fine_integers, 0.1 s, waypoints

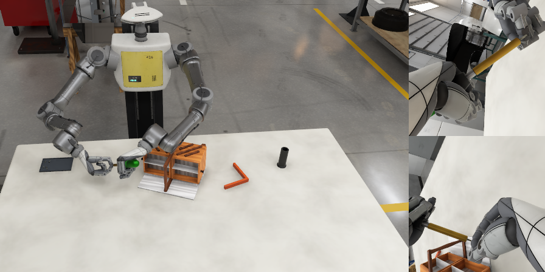R 717 -157 152, -5 100 -9, 64 -3 -77, 0, tips 19 45 123, 20 56 124, 7 47 75, -11 45 66. L 848 -99 178, 64 -16 -75, -17 92 -34, 0, tips 23 -65 115, 22 -42 71, 6 -40 72, -11 -39 64. Base. Camera 2077 -5 1333, -78 15 -60, 15 99 5
71661,-15680,15183,-15644,-6093,-4848,0,1869,4510,12286,2001,5645,12395,729,4692,7500,-1063,4469,6599,84815,-9920,17828,-3735,24251,-3572,0,2268,-6494,11482,2189,-4218,7107,551,-4026,7182,-1055,-3876,6438,0,0,0

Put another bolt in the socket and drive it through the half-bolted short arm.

71768,-15623,15267,-15698,-6123,-4888,0,1920,4710,12231,1949,5345,12283,716,4713,7412,-1060,4468,6549,84800,-9894,17869,-3754,24335,-3496,0,2454,-7116,10965,2252,-4911,6020,525,-5022,6376,-1122,-4671,5751,-12,-45,-1
